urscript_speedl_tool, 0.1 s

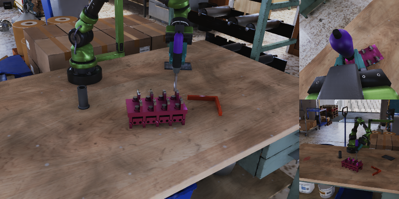R 105 379 954, -8 69 -72, -99 0 12, 31. Camera 631, 1 49 87, 100 -2 0

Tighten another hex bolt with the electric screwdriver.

speedl(in_tool([-0.004, 0.162, -0.024, 0.00, 0.00, 0.00]), a=5)
rq_move(255)
